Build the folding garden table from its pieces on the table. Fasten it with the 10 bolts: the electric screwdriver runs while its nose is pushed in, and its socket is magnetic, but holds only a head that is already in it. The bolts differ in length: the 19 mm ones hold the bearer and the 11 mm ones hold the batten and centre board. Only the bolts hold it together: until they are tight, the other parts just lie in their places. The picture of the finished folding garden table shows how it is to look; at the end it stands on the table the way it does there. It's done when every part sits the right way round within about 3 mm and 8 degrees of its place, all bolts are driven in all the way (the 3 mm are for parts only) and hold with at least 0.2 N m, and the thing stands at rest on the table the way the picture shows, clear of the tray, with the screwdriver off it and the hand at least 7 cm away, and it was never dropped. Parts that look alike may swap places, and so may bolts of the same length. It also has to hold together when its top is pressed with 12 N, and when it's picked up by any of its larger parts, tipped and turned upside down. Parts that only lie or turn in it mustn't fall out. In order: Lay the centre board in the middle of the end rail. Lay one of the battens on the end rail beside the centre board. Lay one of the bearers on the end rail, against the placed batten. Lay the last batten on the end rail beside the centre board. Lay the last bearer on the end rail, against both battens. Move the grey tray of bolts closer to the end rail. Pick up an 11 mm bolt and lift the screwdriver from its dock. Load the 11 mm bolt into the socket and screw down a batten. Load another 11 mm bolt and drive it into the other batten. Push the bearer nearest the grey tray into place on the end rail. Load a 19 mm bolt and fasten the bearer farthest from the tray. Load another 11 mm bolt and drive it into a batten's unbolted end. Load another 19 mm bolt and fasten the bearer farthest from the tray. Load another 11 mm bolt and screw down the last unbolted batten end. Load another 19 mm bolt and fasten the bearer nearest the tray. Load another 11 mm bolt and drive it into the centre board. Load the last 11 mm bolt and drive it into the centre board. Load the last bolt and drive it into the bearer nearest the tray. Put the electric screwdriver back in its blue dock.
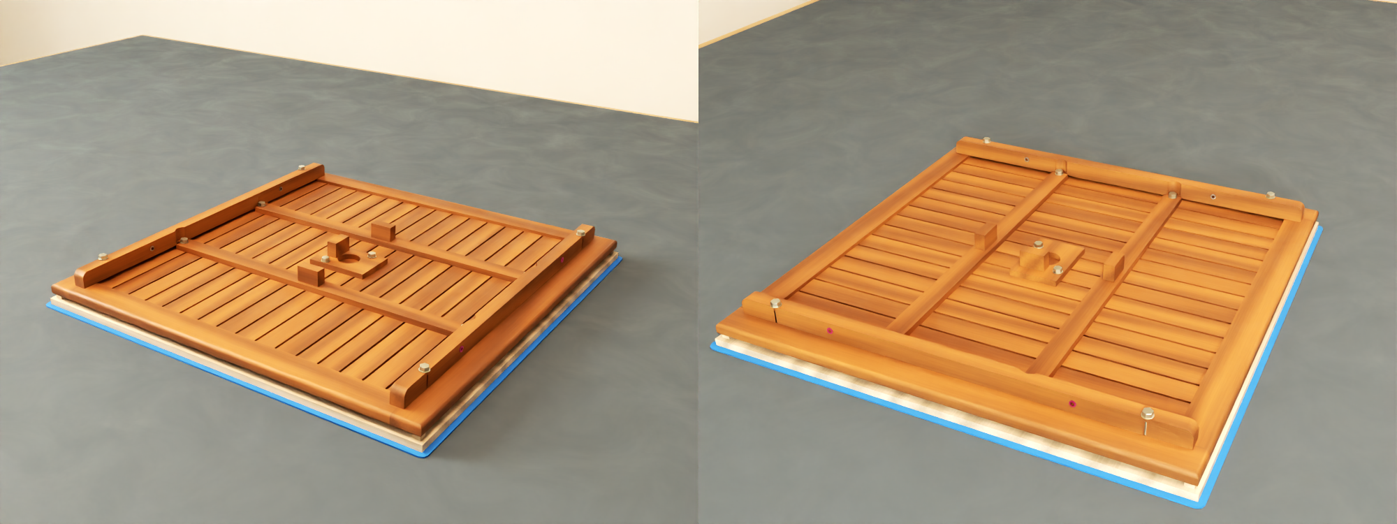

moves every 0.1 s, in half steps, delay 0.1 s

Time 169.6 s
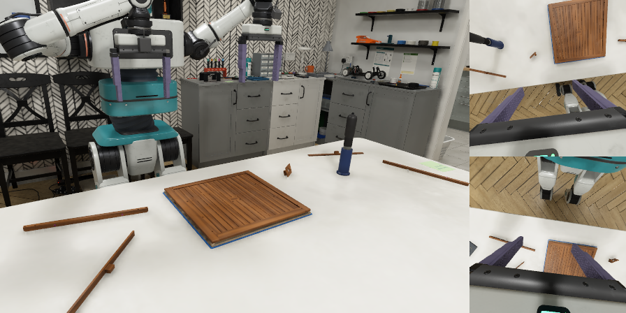C521 R433545483501600501584499555128e373505453 L521535530501600502415502448128e523464601

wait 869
R500506500 L500506500
R500520500e500520500 L500520500e500520500
R500536500e500538500 L500536500e500538500
R500544500e500546500 L500544500e498548501
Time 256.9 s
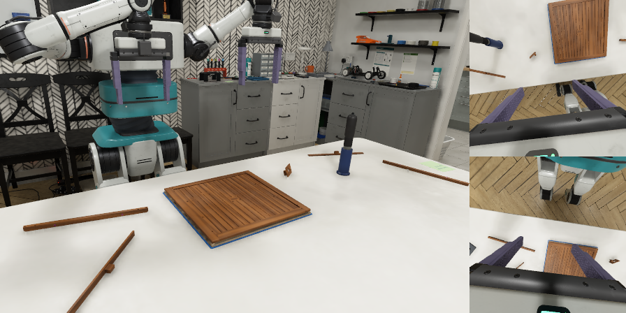C521 R433548483501600501584499555128e373507453 L521539530501600502415502448128e524466601

R500546500e500546500 L500546500e498548501
R500542500e500542500 L500542500e498544501
R500528500 L500528500
L500510500
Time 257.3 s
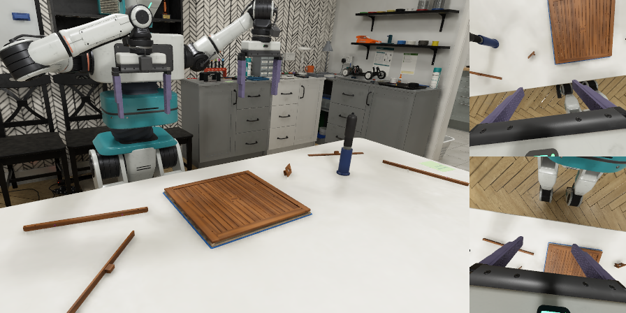C521 R433558483501600501584499555128e373517453 L521548530500600502415502448128e524476601

R500502500
hold
hold
hold
hold
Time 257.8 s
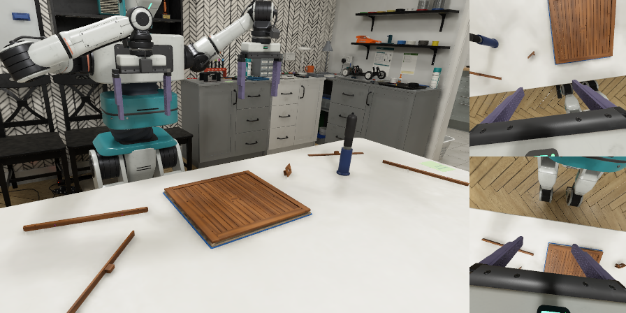C521 R433558483501600501584499555128e372518453 L521549530501600502415502448128e524477601

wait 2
L501500502 B500500504
R505500502500498500500 L504500507500498500500 B500500511
R514500506500496500500 L507500519500496500500 B501500519
R520500508500494500500 L509500527500494500500 B501500527
R521500510500494500500 L510500529500494500500 B501500534
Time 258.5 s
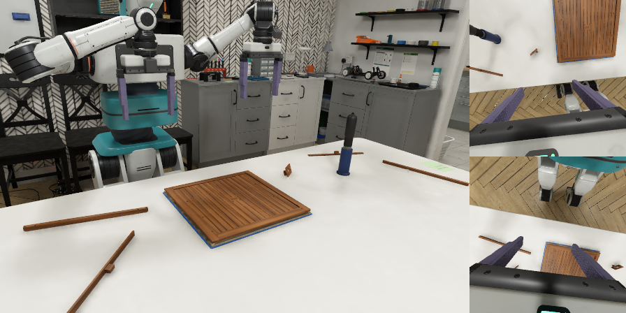C521 R437558485501600501581499559128e378518452 L523549535501600502417502444128e523477606

R519500511500494500500 L507500528500494500500 B501500541
R519500511500492500500 L506500529500494500500 B502500548
R518500509500494500500 L505502527500494500500 B502500554
R514500511500494500500 L504500525500494500500 B502500559
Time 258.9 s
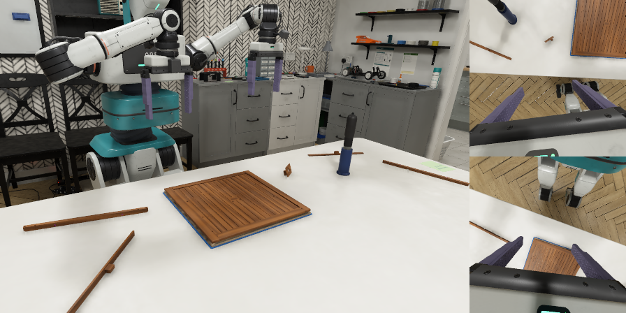C521 R452558491500600501569499572128e398518451 L528549556500600502428501430128e518480627

R513500512499494498500 L501500524502494499500 B502500564
R513500512499496498500 L500500522502494499500 B502500569
R512500510500496500500 L501500520500496500500 B502500573
R509500509500496500500 L498500519501496502500 B503500576
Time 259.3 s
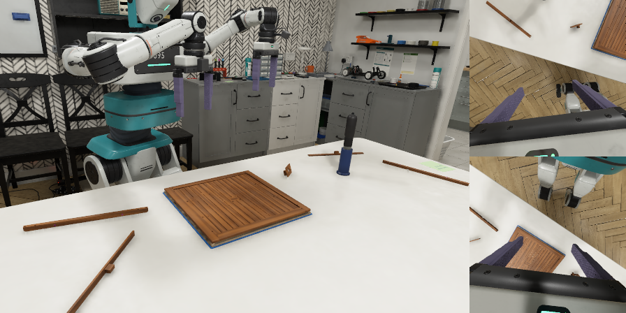C521 R470558505500600501551499586128e425517454 L529549586500600502447502415128e504483653

R506500508 L497500515 B503501579
R504500507500498500500 L497500511500498500500 B503501580
R504500507 L497500508500498500500 B502500581
R502500504500498500500 B502500581
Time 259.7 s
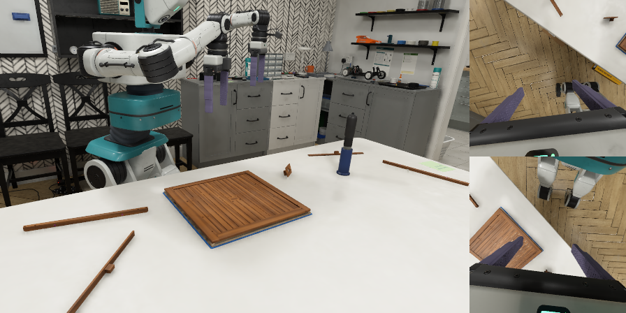C521 R485558522500600501529499596128e455517464 L523549614499600502468501405128e481486677

L498498501 B503500581
L500500500 B503500579
R499500498 L501502497 B503500577
R497500495 L502500495 B502500574
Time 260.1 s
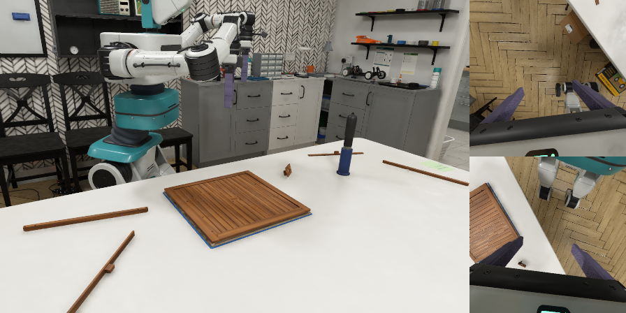C521 R497558546499600501500499600128e481517480 L507549645498600501497501400128e453486692

R498500492502502499500 L505498493502502499500 B502500571
R498500492502504499500 L509498491502504499500 B502500566
R499500489499504498500 L512500489500504500500 B502500561
R500500487500504500500 L514500488500504500500 B502500556
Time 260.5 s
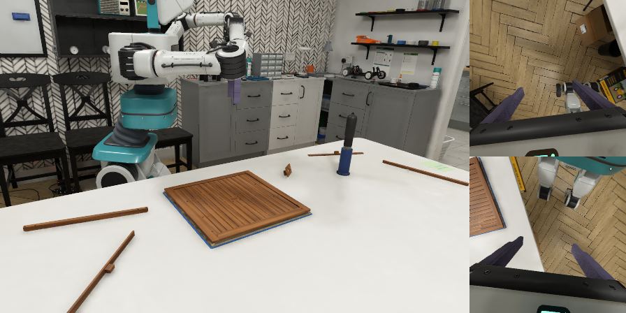C521 R501558565499600502480498598128e500517497 L490549664498600502517502402128e427484698

R502500486500504500500 L513500486500504500500 B502500550
R501500484500506500500 L517500485500504500500 B502500543
R502500481500506500500 L520500486500506500500 B501500536
R502500481500506500500 L521500485500506500500 B501500529
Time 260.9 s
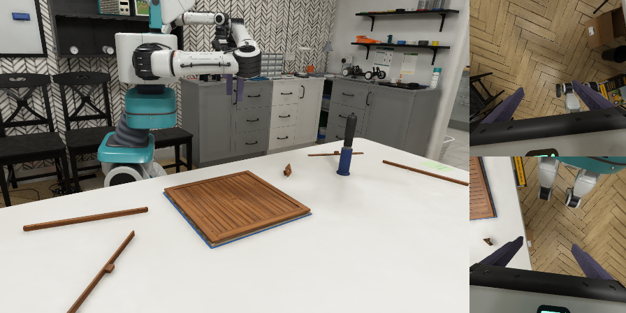C521 R502558576500600501469499595128e511518510 L479549673498600501529501404128e412482698

R501500479500506500500 L521500485500506500500 B501500522
R502500479500506500500 L523500484500506500500 B500500514
R502500479500506500500 L525500483500506500500 B500500506
R502498479500506500500 L525498483500506500500 B508500501
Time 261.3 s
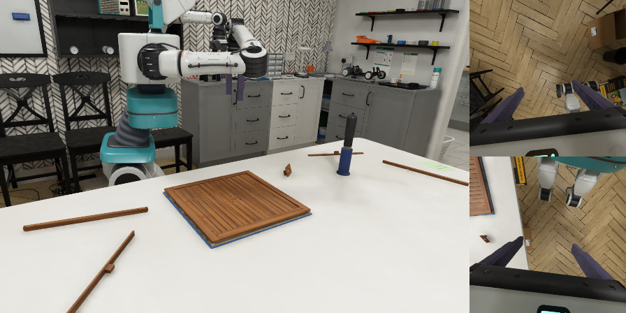C521 R502558579500600501466499594128e515518513 L476549676498600501532502405128e408478696

R503500483500506500500 L520500486500506500500 B522500500
R506502490 L516504492 B536500500
L511504499 B542500500
R501502497 L504500500500502500500 B537500500
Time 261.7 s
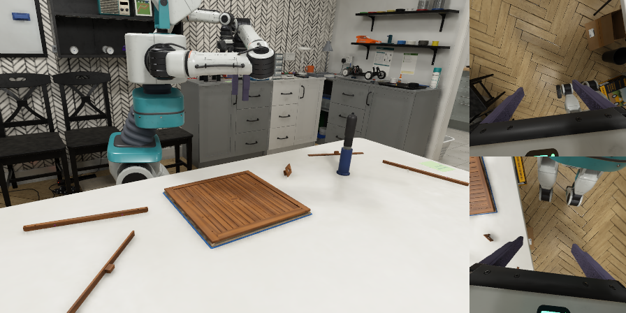C521 R510558578500600501469499595128e523518512 L488549675498600501528502404128e421476696

L499498498 B523500500
B507500499
R496496497500502500500 L498498496 B499500494
R498498492500504500500 L507498492500502500500 B498500486
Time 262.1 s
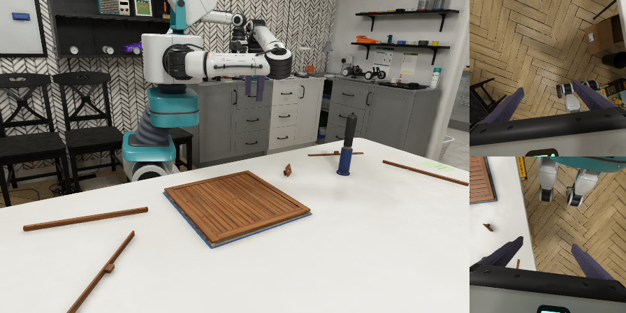C521 R521558581499600501469499595128e534518515 L500549679498600501527502404128e432476700

R503500485500506500500 L520500487500504500500 B500500478
R504502478500506500500 L523502484500506500500 B501500471
R500500478500506500500 L519500481500508500500 B501500464
R498500479500506500500 L520498478500506500500 B501500457
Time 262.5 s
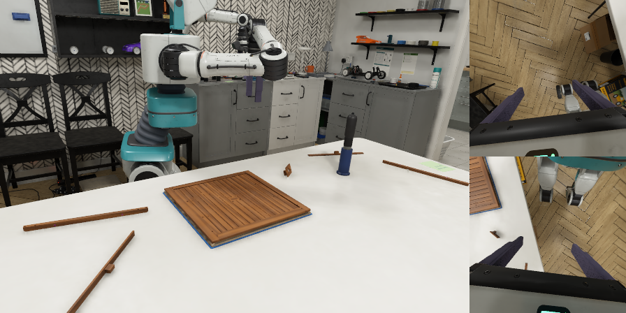C521 R521558572500600501479499598128e529519505 L509549671498600501518502402128e443475697

R499500480500506500500 L520500478500506500500 B502500450
R499500480500506500500 L519500479500506500500 B503500444
R497500481500506500500 L515500481499506498500 B502500439
R496500484500506500500 L513500482499506498500 B502500434
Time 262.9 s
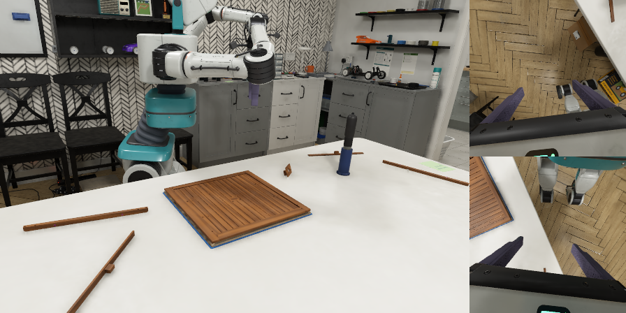C521 R519558554500600501499499600128e516519486 L527549653498600502498502400128e467473689

R494500485 L509500482500504500500 B502500430
R495500487500504500500 L510500484500504500500 B503500426
R495500489 L508500485 B503500423
R495500491499502503500 L504500487500502500500 B502500421
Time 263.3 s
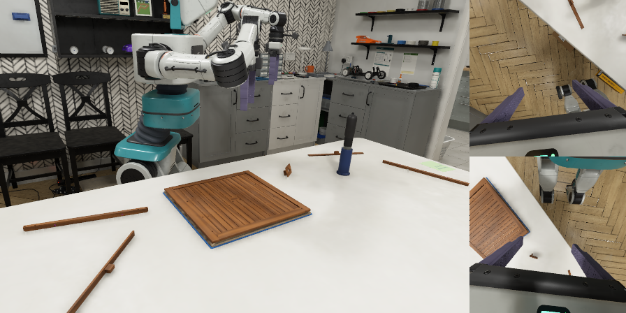C521 R511558531501600501524499597128e494519466 L544549626498600502473502404128e494473675

R495500494499502503500 L502500490500502500500 B502500420
R495500496500502500500 L501500493499502498500 B503500419
R498500496 L502500495499502498500 B503500419
R499500498 B503500419
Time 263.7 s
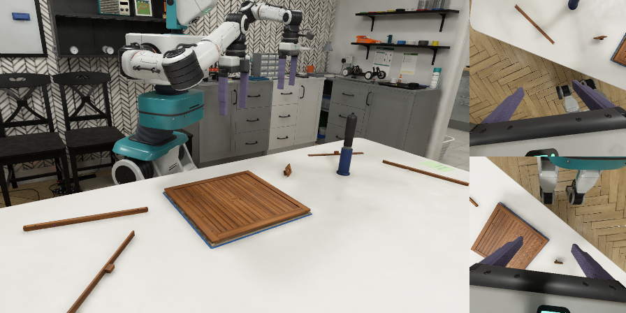C521 R499558513500600501546499589128e464519452 L553549597499600502452502412128e518472653

B502499421
R501500502 L500500504 B502499423
R504500503 L499500507500498500500 B502500426
R507500505500498500500 L501500511 B503500430
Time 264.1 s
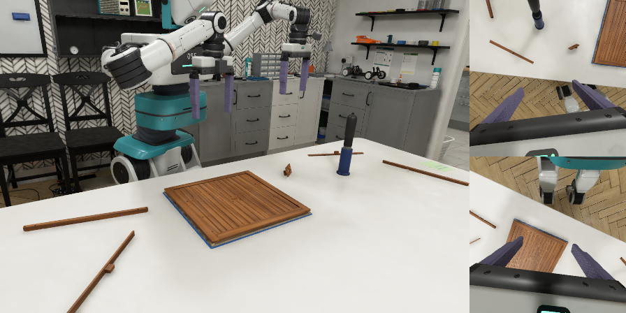C521 R480558495501600501569499573128e434520447 L555549561500600502429502430128e535472629

R510500506 L503500514500496500500 B503500434
R510500506500496500500 L506500515 B502500439
R510500506500496500500 L506500517500496500500 B501500444
R513500507500496500500 L506500520498496501500 B501500450
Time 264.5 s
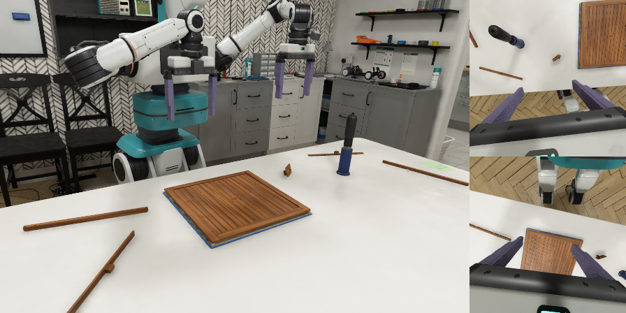C521 R466558487501600501581498559128e410519449 L552549538500600503417502444128e545472608

R516500505500494500500 L506500521500496500500 B502500457
R518500504498494501500 L509500522500494500500 B502500464
R518500504498494501500 L510500524500494500500 B501500470
R517498507500494500500 L511500526500494500500 B500500477
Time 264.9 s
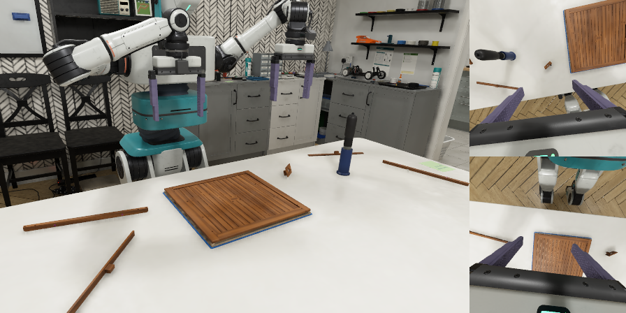C521 R457558483501600501586499550128e398519453 L548549525501600502412502452128e550473596

R518498509500494500500 L511500526500494500500 B500500485
R522500507500494500500 L511500526500492500500
R523502506500494500500 L512500528500492500500e510514529 B506500499
R519500506500494500500 L512500523 B519500500
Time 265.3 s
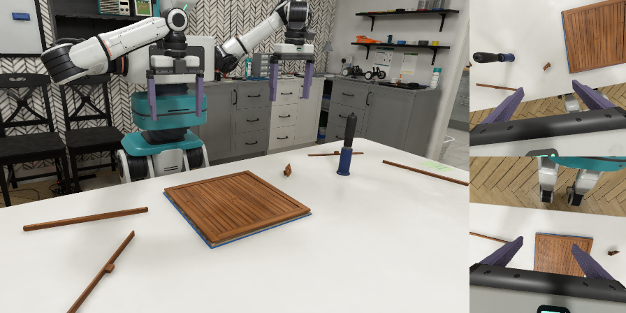C521 R457558483501600501587499550128e396519455 L548549525501600502412502452128e552475596

L507502510500498500500 B534500499
R504504495 L504504500 B546500499
B552500499
B553500499
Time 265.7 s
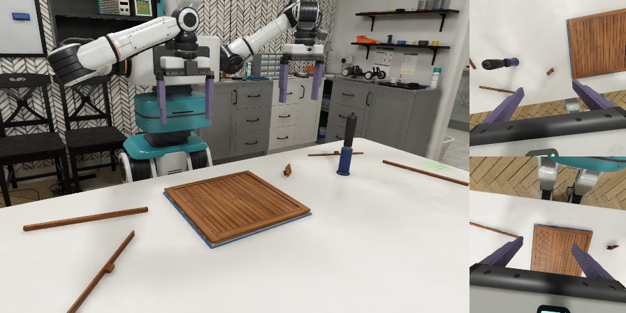C521 R466558473501600500585499552128e406518444 L556549517501600502413502450128e560477588

B548500499
R500500500 B537500500
R501498502 L499498503 B522500500
R500498504499498498500 B508500500
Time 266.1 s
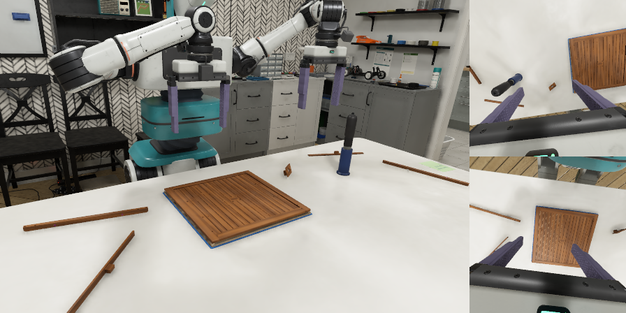C521 R477559454500600501585499552128e416519426 L567549498500600502413502450128e571477570

hold
hold
hold
hold
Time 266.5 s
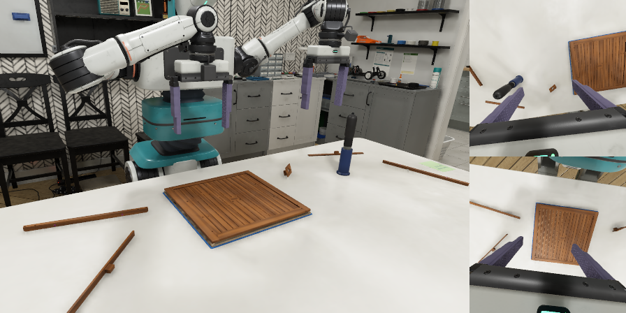C521 R478558453501600501585499553128e417519424 L568549497501600502413502450128e572477568

hold
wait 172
L503500501
L507502501497502499500
L515504499494504496500
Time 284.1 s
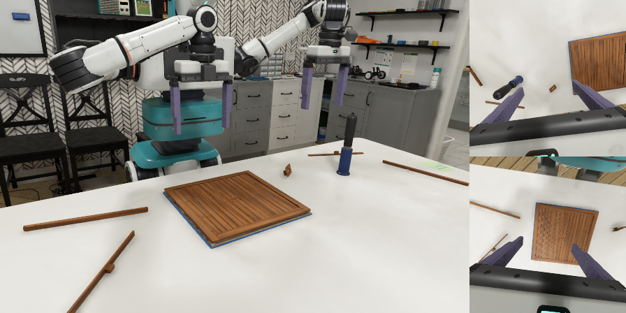C521 R478558453501600501585499553128e417519424 L568549497501600502413502450128e572477568

L522508500493508495500e500502518
L530510501492510493500
L534510501489512492500e499508530
L541514501486516491500e499510534
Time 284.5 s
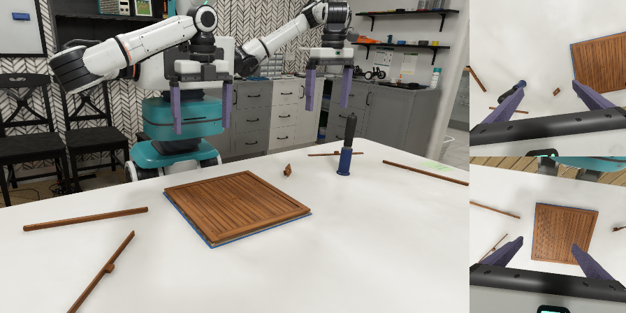C521 R478558453501600501585499553128e417519424 L573551497504600497411502455128e573478572

L543516500485518488500e502514539
L545518500482522487500e501518542
L544520498482526487500e502524544
L542522494480530483500e503530546
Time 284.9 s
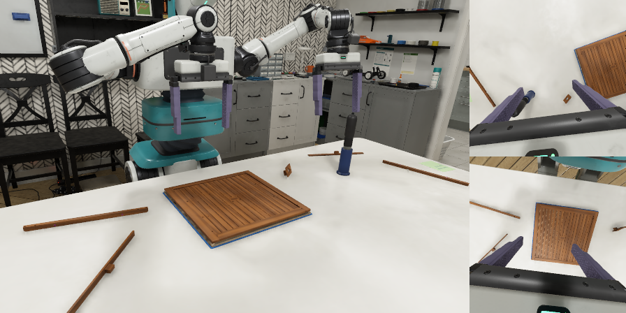C521 R478558453501600501585499553128e417519424 L583555497511598484405505468128e573481580

L537524492481534481500e503534546
L529524487478538480500e503542546
L519526479477542476500e502548544
L505526470476546474500e505552540
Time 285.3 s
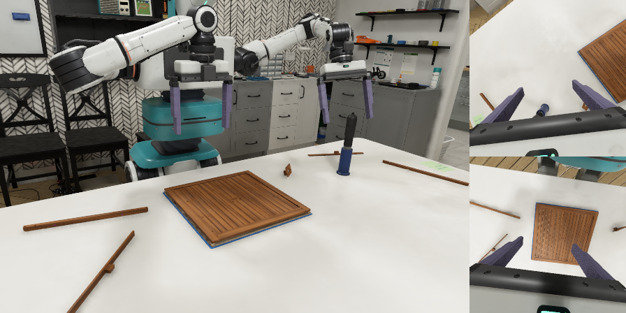C521 R478558453501600501585499553128e417519424 L591560495516593468402513489128e574489591

L489522461474552471500e505558536
L474512450470556468500e507564530
L468494438464558460500
L477462424457556448500e506560515
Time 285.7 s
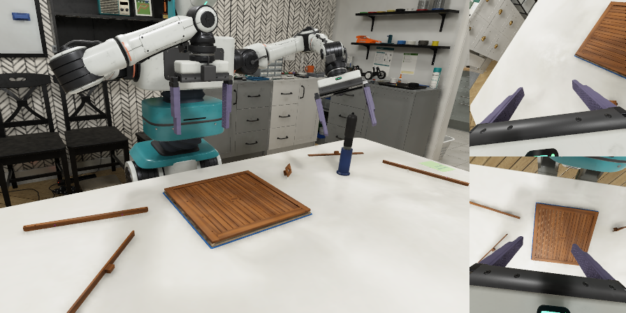C521 R478558453501600501585499553128e417519424 L592565484516578440411538525128e575502598

L490428420452550437500e504552507
L499402424449544432500e502538504
L493388438449540427500
L475386452452540424500
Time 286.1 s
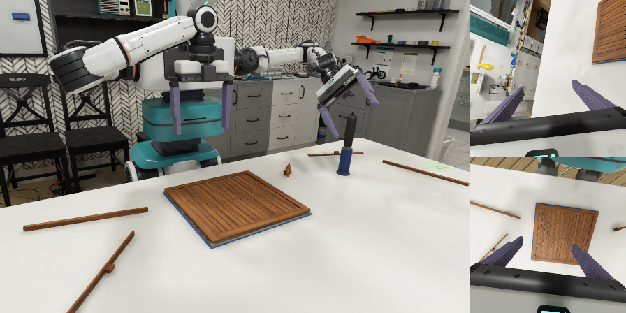C521 R478558453501600501585499553128e417519424 L589552467515549414445577534128e576514600

L450392463454542423500
L427406472455544420500
L405422486456546419500
L388442501460548417500e510524484
